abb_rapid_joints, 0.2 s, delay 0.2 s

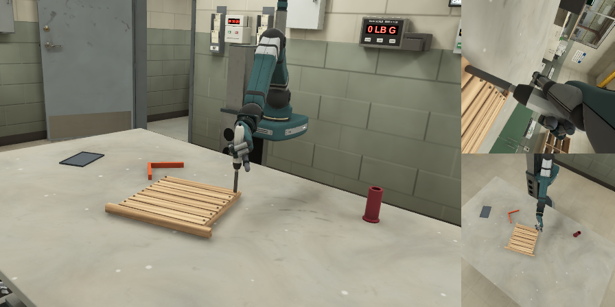R joints 69 40 97 -30 -74, 298 -694 148, -28 -88 -38, 95 -32 4, 0, tips 66 96 79, 21 32 70, 5 34 58. Torso joints 508. Base. Camera 977 -1580 501, -57 77 -29, 79 60 6
MoveAbsJ [68.8,39.7,96.7,-30.1,-74.1], vmax, fine, tool0;
g_MoveTo 0.0;
Set_thumb [65.5,95.5,79.1];
Set_index [21.1,32.0,69.8];
Set_middle [5.0,33.6,58.3];
Set_torso [507.7];
Set_base [0.0,0.0,0.0];

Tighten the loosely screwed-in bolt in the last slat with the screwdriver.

MoveAbsJ [68.9,40.3,96.8,-31.1,-74.4], vmax, fine, tool0;
Set_thumb [64.2,95.6,80.4];
Set_index [21.5,34.7,62.9];
Set_middle [5.3,38.4,54.7];
